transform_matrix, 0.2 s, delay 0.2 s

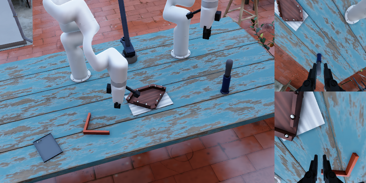R 465 -175 89, -11 -13 -99, 94 -34 -6, 12. L 390 328 338, 0 0 -100, -76 65 0, 17. Camera 1536 -289 1113, -73 15 -67, 27 96 -7
right matrix: 0.323 0.940 -0.110 0.465 0.933 -0.335 -0.129 -0.175 -0.158 -0.061 -0.986 0.089; gripper: 0.012
left matrix: -0.653 -0.757 0.005 0.390 -0.757 0.653 0.003 0.328 -0.006 -0.002 -1.000 0.338; gripper: 0.017

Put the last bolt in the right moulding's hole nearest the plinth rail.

right matrix: 0.200 0.976 -0.080 0.477 0.978 -0.204 -0.044 -0.272 -0.059 -0.069 -0.996 0.088
left matrix: -0.654 -0.757 0.005 0.390 -0.757 0.654 0.003 0.328 -0.006 -0.002 -1.000 0.338
